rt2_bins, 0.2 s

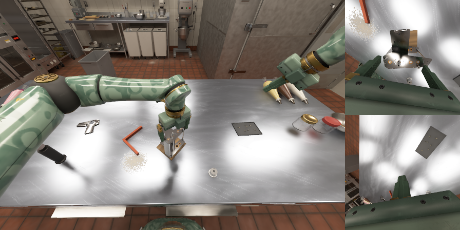R 566 -390 311, 34 32 -88, -60 -65 -47, 0. L 449 -9 172, 1 0 -100, 53 -85 0, 110. Base. Head 0 46. Camera 162 0 576, 69 0 -72, 0 -100 0

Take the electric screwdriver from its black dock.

0 128 128 128 128 128 128 255 127 128 144 128 128 128 0 128 128 128 128 128
